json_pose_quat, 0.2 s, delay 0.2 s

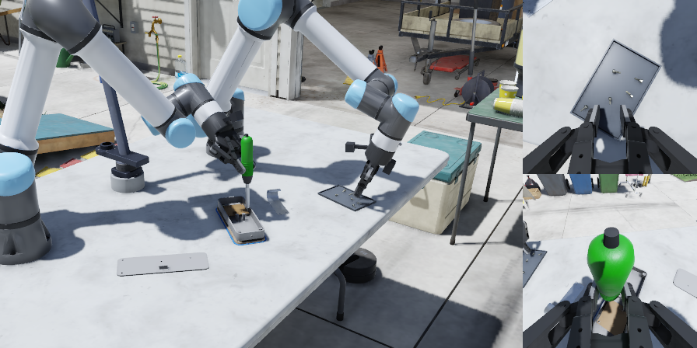R 401 45 161, 79 -12 -61, -15 -99 0, 31. L 618 329 47, -34 -10 -94, -26 96 0, 30. Camera 1243 -1134 758, -51 76 -40, 83 56 2
{"right": {"position": [0.401, 0.045, 0.161], "rotation": [0.034, 0.894, -0.065, 0.442], "gripper": 0.031}, "left": {"position": [0.618, 0.329, 0.047], "rotation": [0.177, 0.130, -0.975, 0.026], "gripper": 0.030}}

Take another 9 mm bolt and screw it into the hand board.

{"right": {"position": [0.401, 0.045, 0.162], "gripper": 0.022}, "left": {"position": [0.619, 0.329, 0.044], "rotation": [0.175, 0.131, -0.976, 0.023]}}
